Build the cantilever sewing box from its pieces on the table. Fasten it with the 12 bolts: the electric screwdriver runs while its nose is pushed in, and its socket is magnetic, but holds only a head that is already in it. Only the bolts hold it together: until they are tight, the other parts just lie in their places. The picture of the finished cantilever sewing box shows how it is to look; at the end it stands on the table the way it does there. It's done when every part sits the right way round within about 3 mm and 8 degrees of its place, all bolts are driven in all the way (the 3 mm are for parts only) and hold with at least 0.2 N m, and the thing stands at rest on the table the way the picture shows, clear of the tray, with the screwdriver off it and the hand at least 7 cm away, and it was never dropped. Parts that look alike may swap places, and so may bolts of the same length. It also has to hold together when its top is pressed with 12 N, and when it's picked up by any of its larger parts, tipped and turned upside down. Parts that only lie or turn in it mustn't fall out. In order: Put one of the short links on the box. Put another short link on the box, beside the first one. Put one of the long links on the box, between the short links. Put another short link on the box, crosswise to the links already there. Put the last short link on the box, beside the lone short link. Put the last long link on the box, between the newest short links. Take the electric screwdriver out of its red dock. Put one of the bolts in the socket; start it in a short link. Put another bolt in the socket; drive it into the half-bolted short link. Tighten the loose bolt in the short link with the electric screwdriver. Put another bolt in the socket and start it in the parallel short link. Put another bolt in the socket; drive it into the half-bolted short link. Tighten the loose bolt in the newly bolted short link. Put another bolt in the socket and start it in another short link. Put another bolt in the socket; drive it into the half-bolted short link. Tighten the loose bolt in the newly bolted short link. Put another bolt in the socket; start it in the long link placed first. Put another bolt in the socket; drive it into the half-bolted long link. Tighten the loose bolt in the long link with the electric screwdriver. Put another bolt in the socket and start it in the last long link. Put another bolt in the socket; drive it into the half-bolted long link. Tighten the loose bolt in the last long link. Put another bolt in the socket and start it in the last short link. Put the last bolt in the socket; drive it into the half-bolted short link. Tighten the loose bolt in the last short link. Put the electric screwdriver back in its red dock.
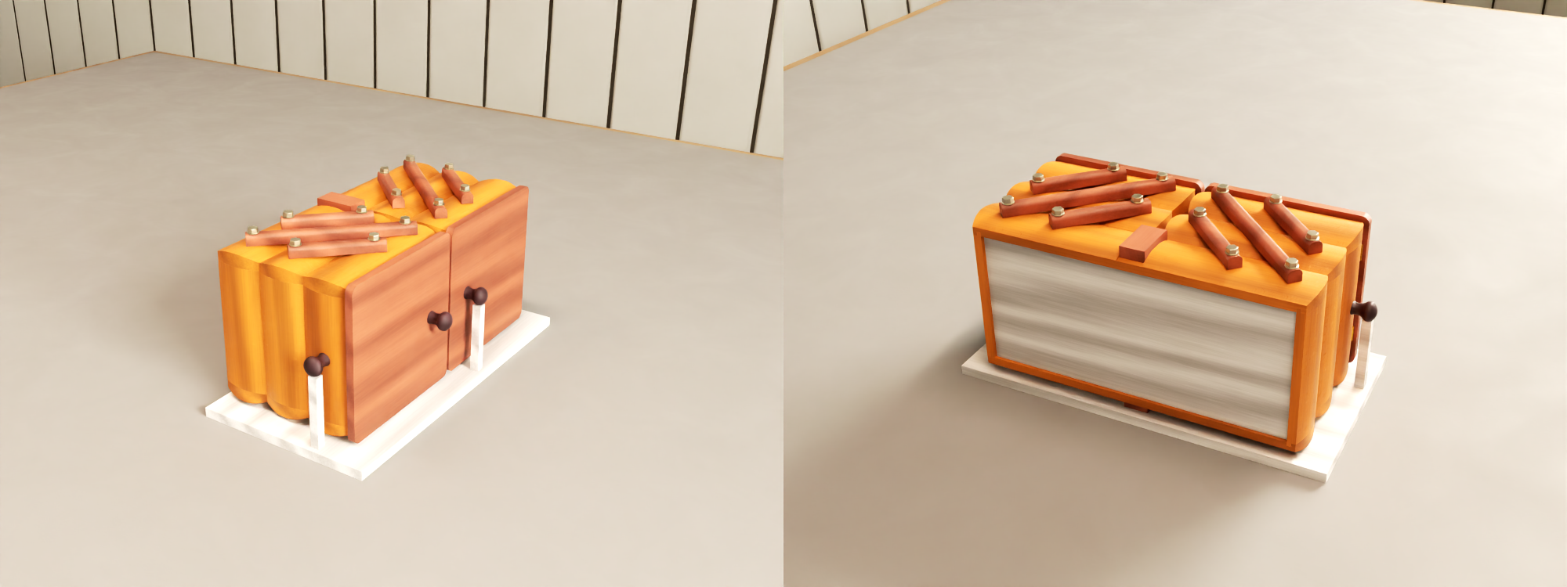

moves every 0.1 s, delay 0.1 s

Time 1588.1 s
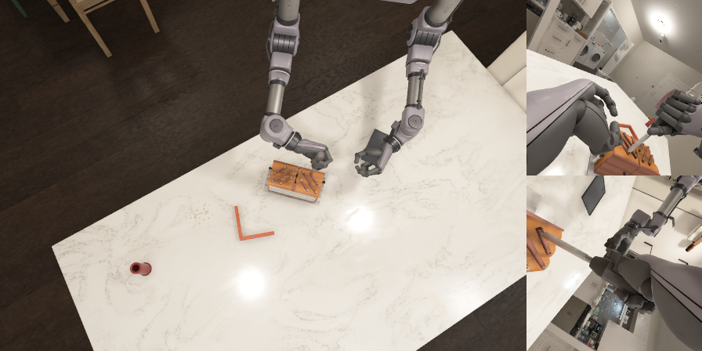C573 R551775330533528410593509537000t565596578i520533576m505529563r490528559l473539571e520752441 L580789344403521490491505599001t516465608i522442610m505456574r489460566l473462560e637752448

hold
R500503501
hold
hold
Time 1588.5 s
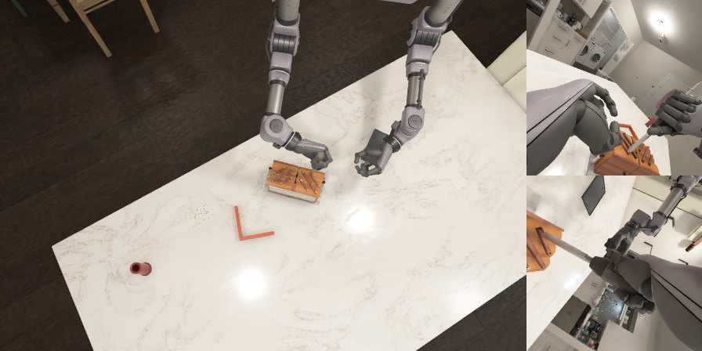C573 R551775330533528410593509537000t565596578i520533576m505529563r490528559l473539571e520752441 L580789344403521490491505599001t516465608i522442610m505456574r489460566l473462560e637752448

hold
hold
hold
hold
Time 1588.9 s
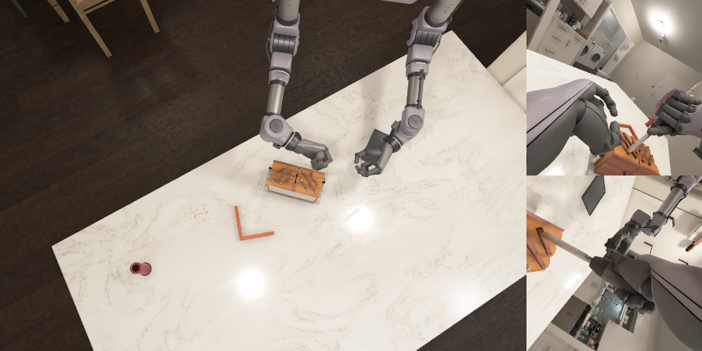C573 R551775330533528410593509537000t565596578i520533576m505529563r490528559l473539571e520752441 L580789344403521490491505599001t516465608i522442610m505456574r489460566l473462560e637752448

hold
hold
hold
hold
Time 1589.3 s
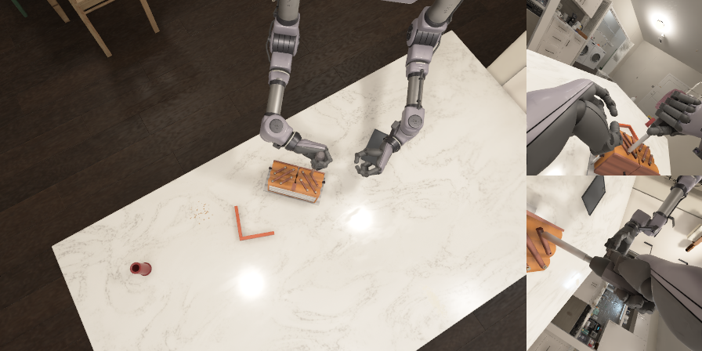C573 R551776330533527410593509537000t565596578i520533576m505529563r490528559l473539571e520752441 L580789344403521490491505599001t516465608i522442610m505456574r489460566l473462560e637752448

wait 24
R501502501499499500500
R501502501499496500500
R501496501499496500500
R501484501
R501479501
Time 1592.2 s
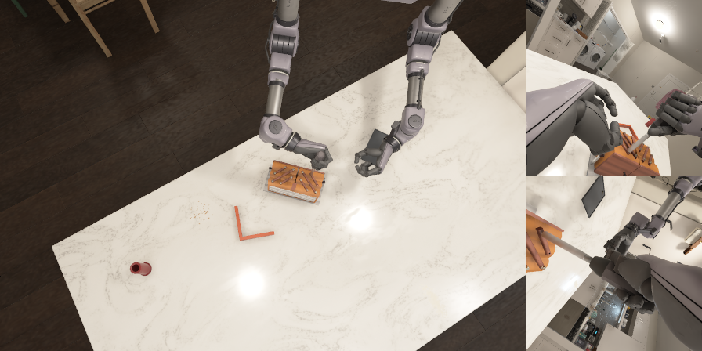C573 R551774330536527411591509540000t565596578i520533576m505529563r490528559l473539571e519752440 L580789344403521490491505599001t516465608i522442610m505456574r489460566l473462560e637752448

R500487500500499500500
hold
R500499500
hold
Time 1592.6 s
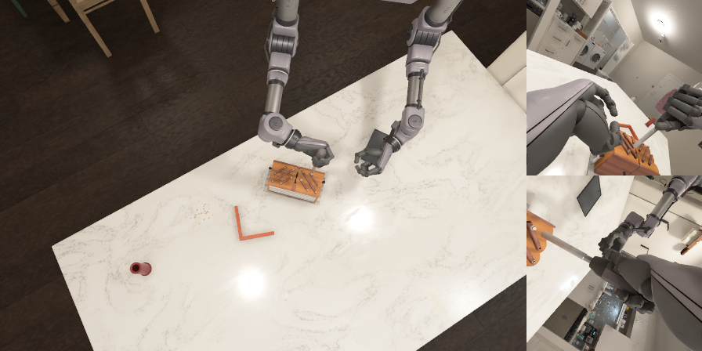C573 R551770330537527411591509541000t565596578i520533576m505529563r490528559l473539571e519752440 L580789345403521490491505599001t516465608i522442610m505456574r489460566l473462560e637752448

hold
hold
hold
hold
